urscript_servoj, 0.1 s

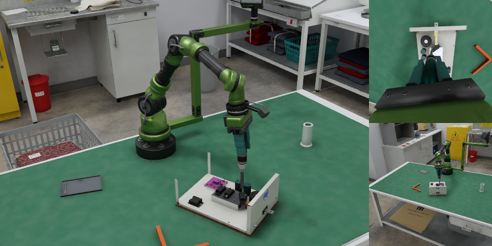R joints -26 28 -24 77 -8 84 121, 488 98 225, 12 9 -99, 58 -81 0, 30. Camera 1417 -569 905, -79 40 -46, 47 88 -4
servoj([-0.4567, 0.4808, -0.4270, 1.3445, -0.1349, 1.4681, 2.1034])
rq_move(173)

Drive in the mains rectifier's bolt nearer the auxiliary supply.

servoj([-0.4570, 0.4657, -0.4308, 1.3281, -0.1553, 1.5055, 2.0935])
rq_move(255)
